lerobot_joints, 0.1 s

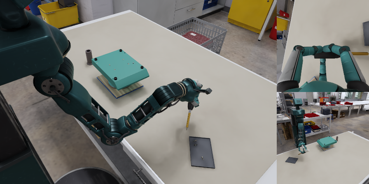R joints 27 20 117 31 -59 158, 602 -163 153, 67 -1 -74, -74 0 -67, 16, tips 0 -8 143, 6 4 144, -28 16 153. Torso joints 546. Base. Camera -33 -556 813, 46 59 -67, 79 -61 1
{"j1.pos": 27.2, "j2.pos": 19.6, "j3.pos": 117.0, "j4.pos": 31.3, "j5.pos": -59.4, "j6.pos": 158.4, "grip.pos": 11, "thumb_x.pos": 0.0, "thumb_y.pos": -7.9, "thumb_z.pos": 143.1, "index_x.pos": 6.5, "index_y.pos": 3.7, "index_z.pos": 144.2, "middle_x.pos": -28.5, "middle_y.pos": 16.4, "middle_z.pos": 152.7, "t1.pos": 545.9, "forward.pos": 0.0, "left.pos": 0.0, "turn_left.pos": 0.0}

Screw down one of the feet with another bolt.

{"j1.pos": 23.9, "j2.pos": 20.0, "j3.pos": 119.0, "j4.pos": 34.3, "j5.pos": -59.2, "j6.pos": 161.6, "grip.pos": 1, "thumb_x.pos": 0.0, "thumb_y.pos": -3.4, "thumb_z.pos": 141.0, "index_x.pos": -6.6, "index_y.pos": -3.3, "index_z.pos": 134.3, "middle_x.pos": 9.8, "middle_y.pos": -5.7, "middle_z.pos": 128.7, "t1.pos": 546.0, "forward.pos": 0.0, "left.pos": 0.0, "turn_left.pos": 0.0}
